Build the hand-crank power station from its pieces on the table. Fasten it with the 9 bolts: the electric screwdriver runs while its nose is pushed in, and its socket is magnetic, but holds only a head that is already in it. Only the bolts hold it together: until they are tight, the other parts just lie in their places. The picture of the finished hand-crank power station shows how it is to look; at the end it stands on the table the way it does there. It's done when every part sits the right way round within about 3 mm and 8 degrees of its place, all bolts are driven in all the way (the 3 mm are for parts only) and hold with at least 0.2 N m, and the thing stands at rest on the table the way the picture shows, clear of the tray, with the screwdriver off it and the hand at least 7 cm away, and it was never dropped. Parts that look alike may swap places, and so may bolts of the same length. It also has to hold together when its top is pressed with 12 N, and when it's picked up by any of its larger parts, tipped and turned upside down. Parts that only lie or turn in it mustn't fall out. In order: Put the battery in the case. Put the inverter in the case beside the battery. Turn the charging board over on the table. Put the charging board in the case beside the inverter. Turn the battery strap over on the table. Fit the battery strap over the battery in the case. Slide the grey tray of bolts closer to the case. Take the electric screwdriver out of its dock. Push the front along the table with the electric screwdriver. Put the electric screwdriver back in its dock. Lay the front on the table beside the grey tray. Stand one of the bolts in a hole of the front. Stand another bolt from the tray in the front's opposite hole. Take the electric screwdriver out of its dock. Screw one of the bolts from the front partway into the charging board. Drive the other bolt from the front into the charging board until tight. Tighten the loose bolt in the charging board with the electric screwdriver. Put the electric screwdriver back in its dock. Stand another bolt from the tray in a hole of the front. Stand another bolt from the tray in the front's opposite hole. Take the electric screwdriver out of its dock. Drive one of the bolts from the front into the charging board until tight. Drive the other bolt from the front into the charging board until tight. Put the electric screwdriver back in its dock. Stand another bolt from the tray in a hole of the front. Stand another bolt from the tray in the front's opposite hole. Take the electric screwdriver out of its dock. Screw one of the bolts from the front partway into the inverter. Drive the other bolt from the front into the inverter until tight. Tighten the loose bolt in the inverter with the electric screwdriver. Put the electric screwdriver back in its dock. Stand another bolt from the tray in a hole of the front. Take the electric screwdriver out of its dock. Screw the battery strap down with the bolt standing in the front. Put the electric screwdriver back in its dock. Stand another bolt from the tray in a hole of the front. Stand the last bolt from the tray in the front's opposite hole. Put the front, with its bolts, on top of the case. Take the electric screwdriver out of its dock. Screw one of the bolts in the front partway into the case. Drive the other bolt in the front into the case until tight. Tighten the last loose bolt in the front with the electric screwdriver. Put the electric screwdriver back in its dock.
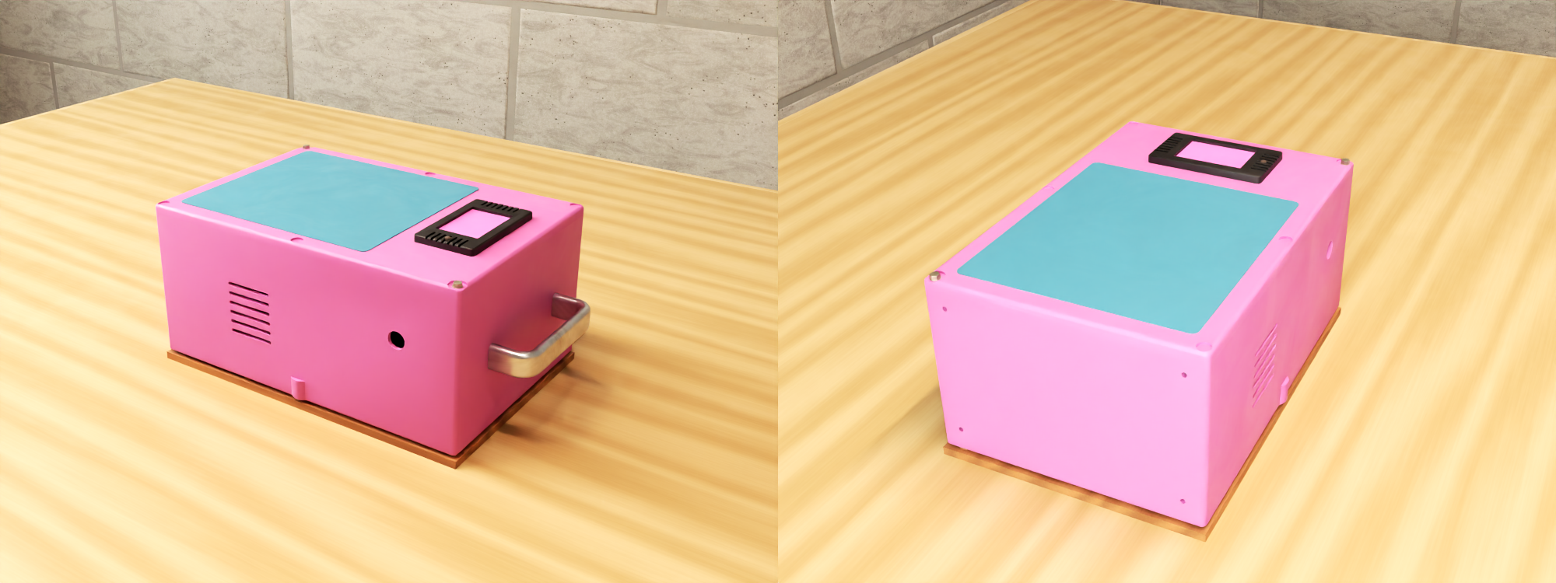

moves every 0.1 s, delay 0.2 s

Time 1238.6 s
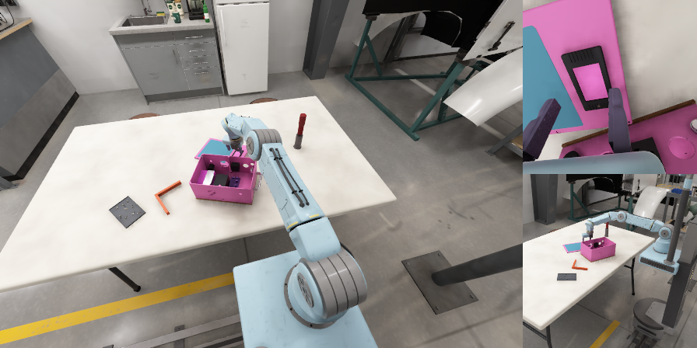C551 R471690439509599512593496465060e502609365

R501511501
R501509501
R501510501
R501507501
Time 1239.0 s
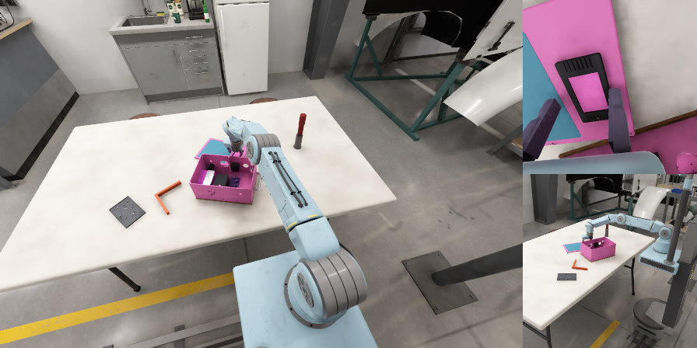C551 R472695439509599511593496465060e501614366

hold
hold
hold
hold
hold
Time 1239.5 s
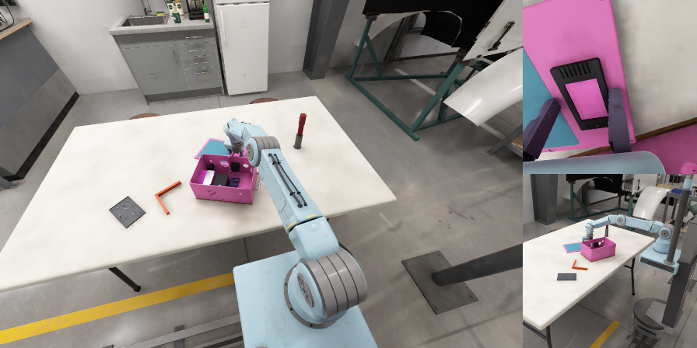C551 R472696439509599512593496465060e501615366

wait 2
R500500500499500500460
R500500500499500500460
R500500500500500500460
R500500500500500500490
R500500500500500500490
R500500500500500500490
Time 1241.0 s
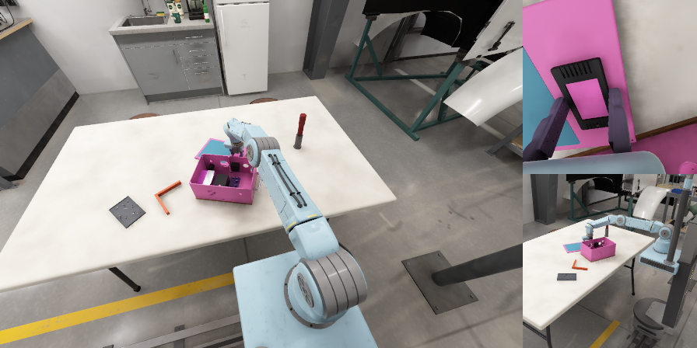C551 R472696439509599511594495465047e501616366

hold
hold
hold
hold
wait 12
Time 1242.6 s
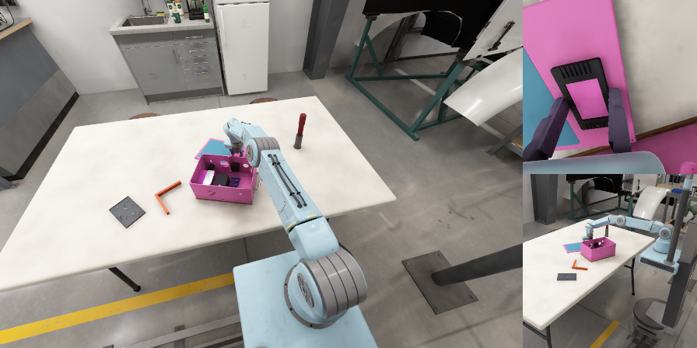C551 R472696439509599511594495465047e501616366

hold
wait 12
R500498500
R500489500
R500478500
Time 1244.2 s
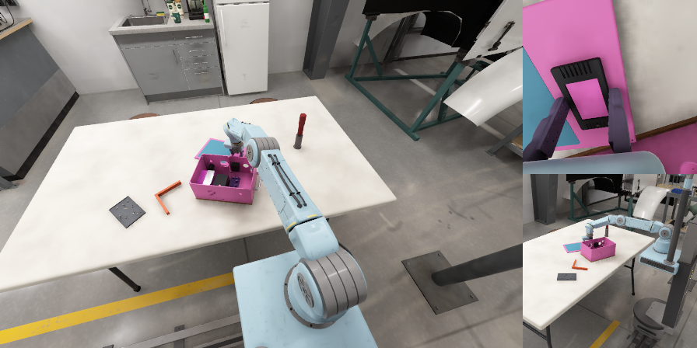C551 R472696439509599511593495465047e501616366

R499467500
R499459501
R499451501
R500445500
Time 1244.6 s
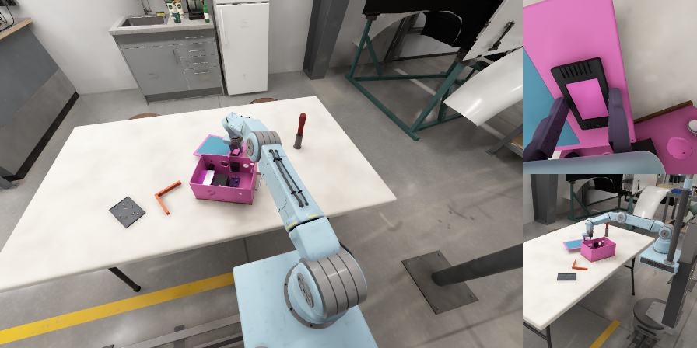C551 R472683439509599510593495465047e502606365

R501443500501502501500
R500446501501505501500
R498448500501513503500
R496454497502522504500
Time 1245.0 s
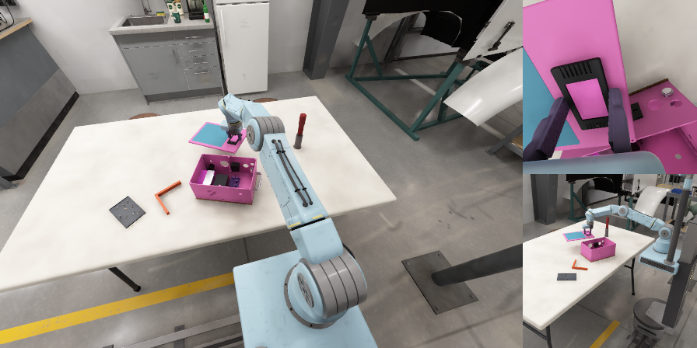C551 R472660439509599511592496462047e503592363

R494467495502529505500
R492482495502532505500
R492494495502533505500
R493497495503533505500
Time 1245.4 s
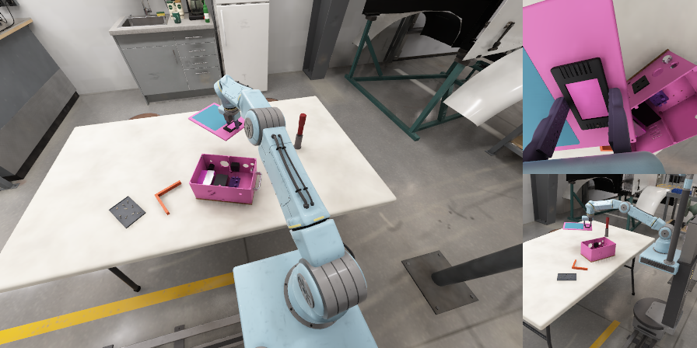C551 R470646438507599510570502428047e501585360

R494498495503533506500
R493499495502533506500
R493499495502533505500
R492499494502533505500
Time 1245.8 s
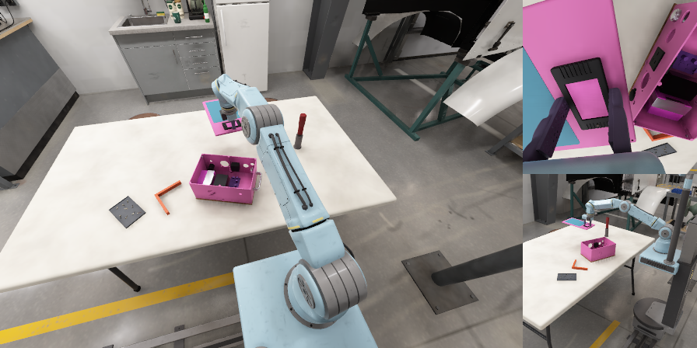C551 R467645435505599510525508404047e500582358

R493498495502533505500
R494498495502533505500
R493499496502534505500
R493499495501534505500
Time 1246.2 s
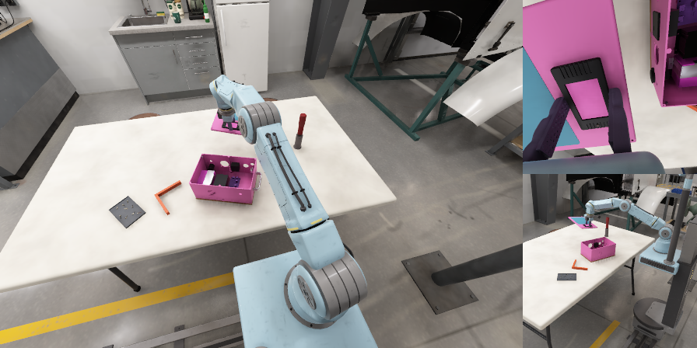C551 R463645433502599510469510406047e498579356

R494499496501533505500
R494499496501533504500e497497497
R493499495500534504500
R493499495500533505500
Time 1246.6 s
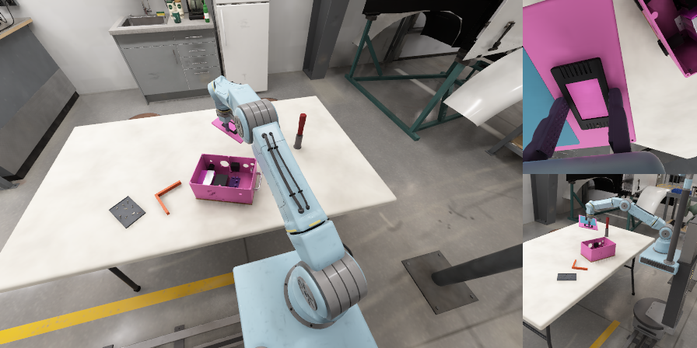C551 R461645431499600510425506434047e496577354

R494498495500533505500
R495498495500534504500
R494498495499534503500
R493499494499533504500
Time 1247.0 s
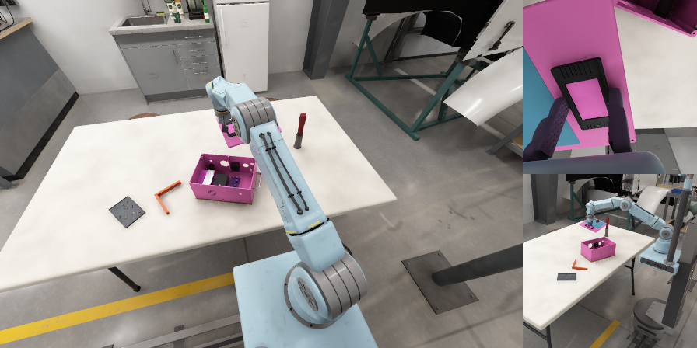C551 R458644429497599510404499473047e494575352

R493500495499533504500
R494499495499534504500
R494499495498533503500
R494499494498533503500
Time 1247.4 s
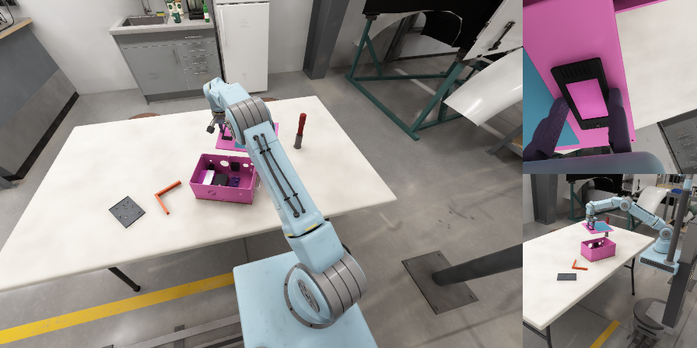C551 R455644427495599510403492524047e491573349

R493500495497534504500
R493499495497533504500
R494500495497533503500
R494500494497533504500
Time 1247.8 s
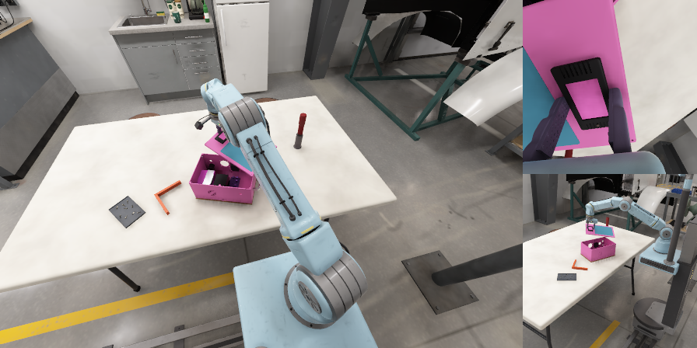C551 R452644425493599510428488569047e487573347

R494500494497534504500
R494499495497533504500
R493501495496533504500
R494504495496533504500
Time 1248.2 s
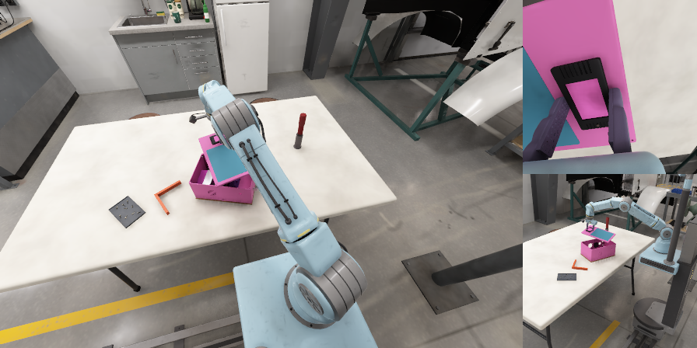C551 R449644422491599510472488595047e483573344

R495511495496532503500
R495517494496529503500
R497522496497519503500
R500521498498508502500
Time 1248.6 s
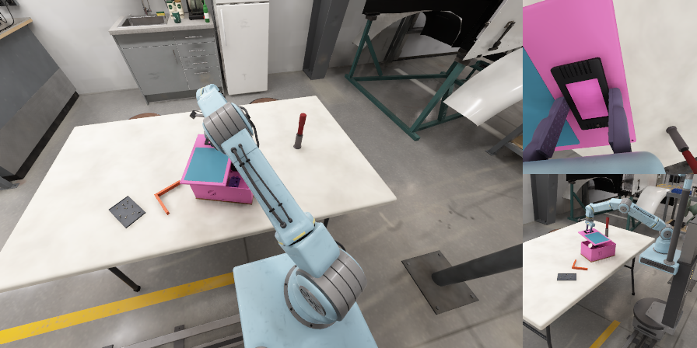C551 R447649420490599510520493598047e479575342

R501512499
hold
R500498499499500500500
hold
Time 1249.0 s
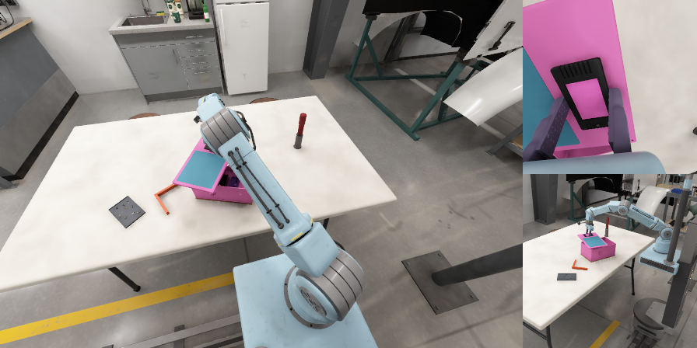C551 R447655420489599509527494596047e478577343

R500500500499501501500
hold
hold
R500499499
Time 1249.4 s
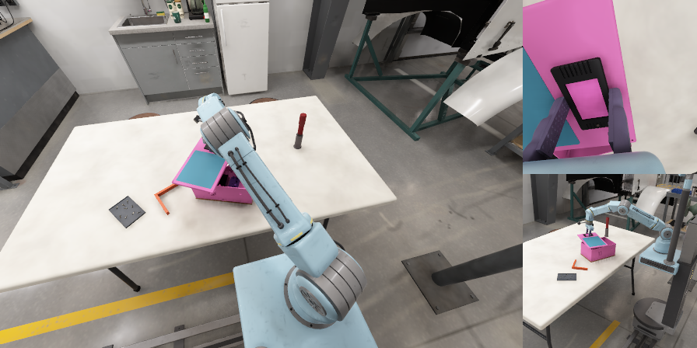C551 R447655420489599509528495596047e478577343

B500502500
B500507500
B501515500
B501523500
B500531500
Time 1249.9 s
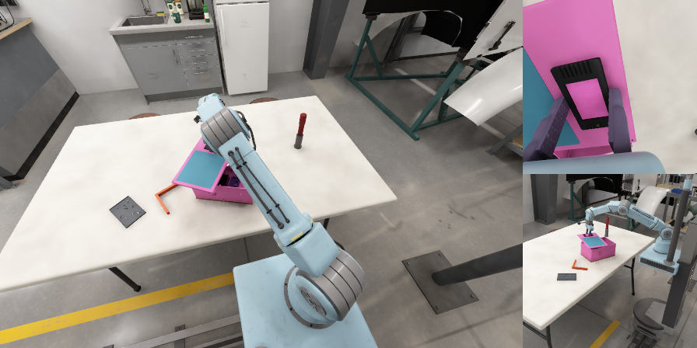C551 R447655420488599509528495596047e477577343

B501538501
B501544501
B501550500
B502556500
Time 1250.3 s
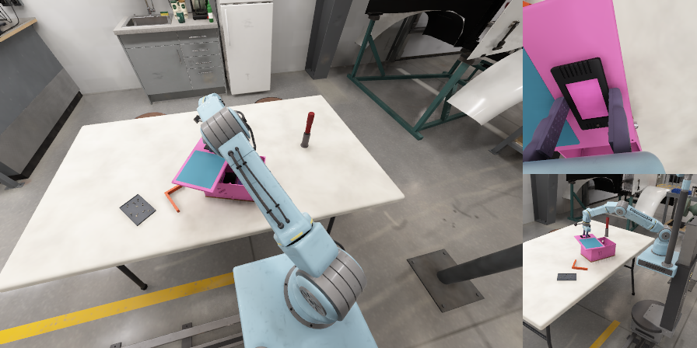C551 R447655420488599509528495596047e475577342

B501561501
B501564501
B502566501
B502568500
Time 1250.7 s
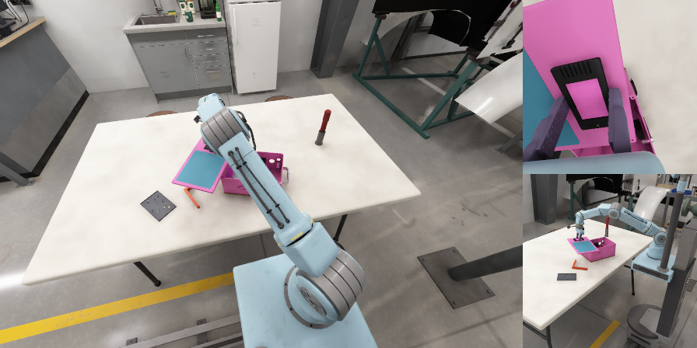C551 R447655420489599509528494596047e478577343

B502570500
B502569501
B502569501
B501566501
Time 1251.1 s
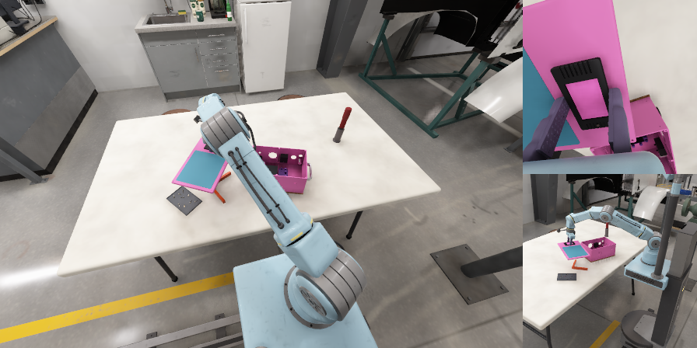C551 R447655420488599509528495596047e474577342

B501563500
B502559500
B502555501
B502550501
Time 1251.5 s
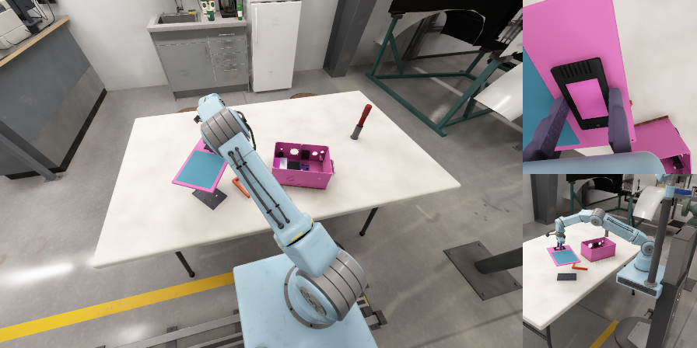C551 R447655420489599509528494596047e475577342

B501544500
B501538500
B501531501
B500523500
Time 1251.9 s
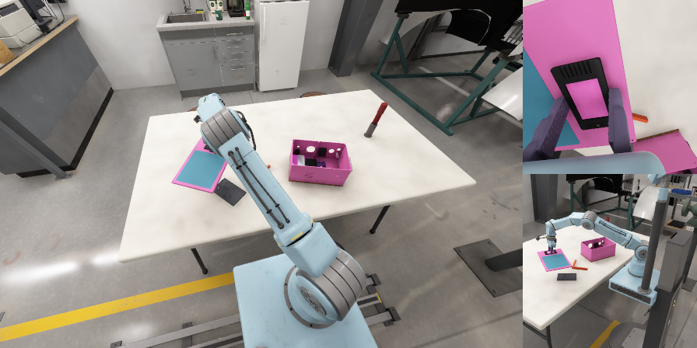C551 R447655420489599509528495596047e476577342

B500515500
B501507500
hold
hold
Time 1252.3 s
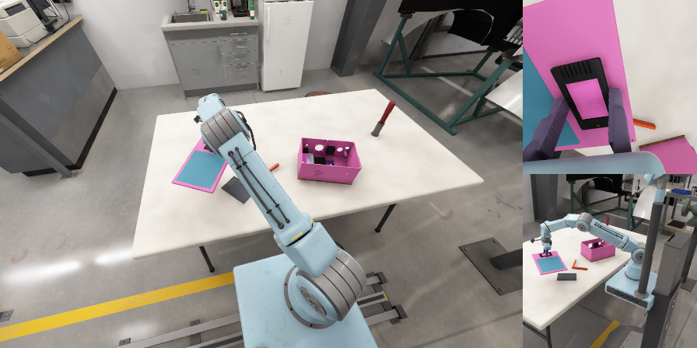C551 R447655420489599509528494596047e478577343

hold
hold
hold
hold
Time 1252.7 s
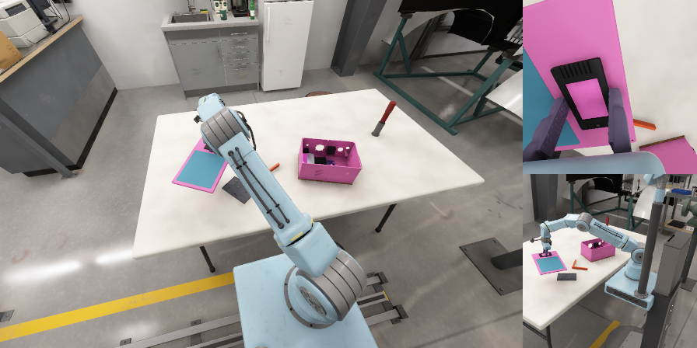C551 R447655420489599509528495596047e478577343

hold
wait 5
R496505496
R490512492
R483521487
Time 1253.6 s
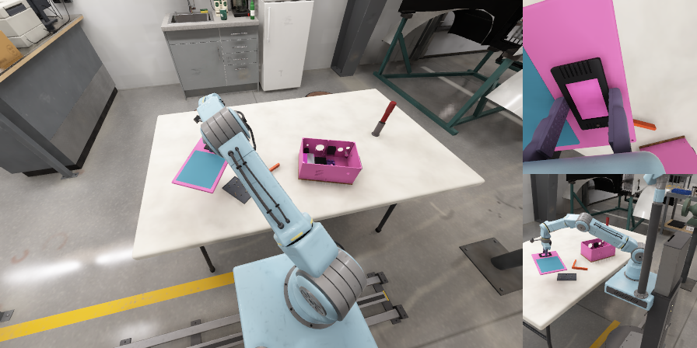C551 R445657419488599509528495596047e477577343

R479528482
R475532479
R473533478
R473535478
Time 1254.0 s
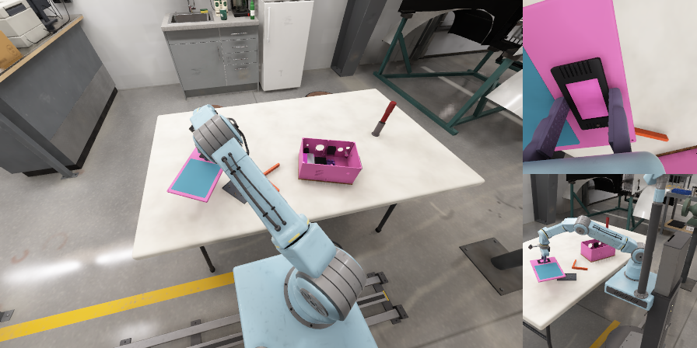C551 R436669411489599509529494596047e471582340

R474535478
R478532481499500500500
R481528485
R487523489
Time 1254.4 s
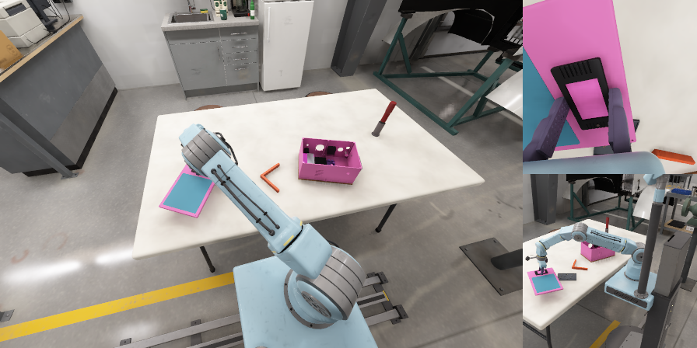C551 R426682404489599509529494596047e464591336

R492517493
R495513495
R497512497
R499509498
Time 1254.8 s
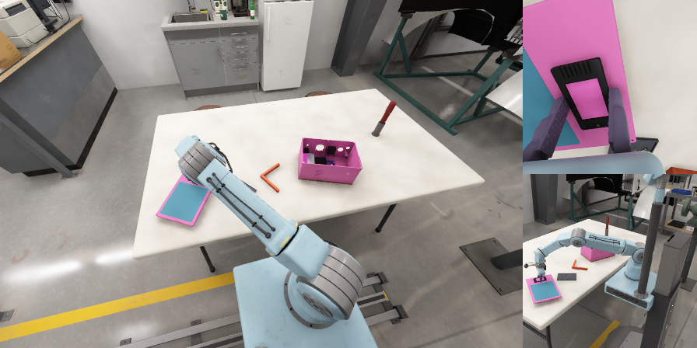C551 R422691400489599509529495596047e461597335

hold
hold
hold
hold
hold
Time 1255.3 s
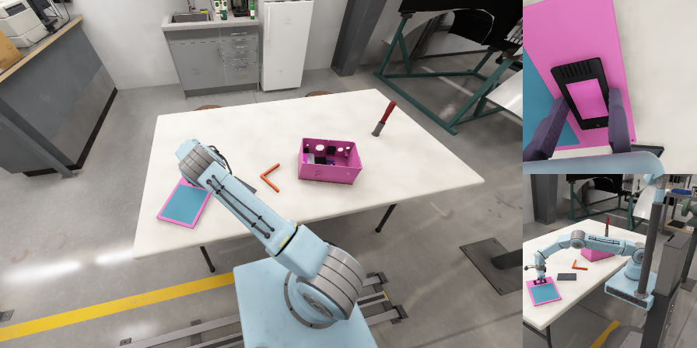C551 R422694400489599509529495596047e460599335

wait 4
R500500500
R500501500
R500502500
R500502499
R500502499
R500502500
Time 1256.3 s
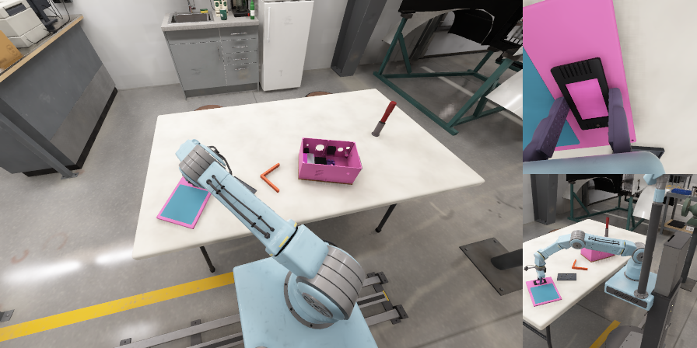C551 R422695400489599509529495596047e460600335

R500502500
R500502500500501501500
hold
R500499500500500500500
